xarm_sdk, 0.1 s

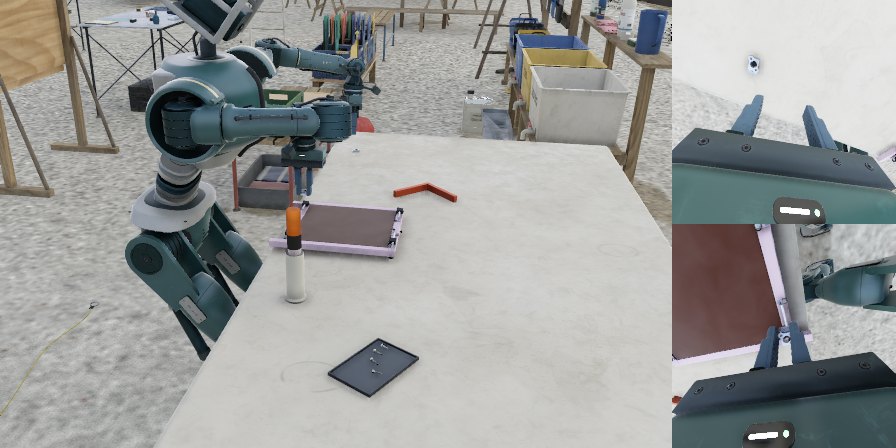R 236 99 81, 0 0 -100, -100 2 0, 17. L 287 651 95, -1 -14 -99, 29 -95 14, 56. Base. Camera 589 -1559 738, -14 90 -41, 99 16 1
right.set_servo_cartesian([236.2, 99.5, 80.9, -180.0, 0.2, -90.9])
right.set_gripper_position(128)
left.set_servo_cartesian([286.6, 650.8, 95.0, 172.1, 2.8, 16.6])
left.set_gripper_position(435)
base.move(0.0, 0.0, 0.0)

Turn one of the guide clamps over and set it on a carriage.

right.set_servo_cartesian([236.3, 99.5, 80.7, -180.0, 0.2, -90.9])
right.set_gripper_position(0)
left.set_servo_cartesian([281.8, 686.7, 77.7, 177.4, 0.8, 14.7])
base.move(0.0, -0.2, 0.0)
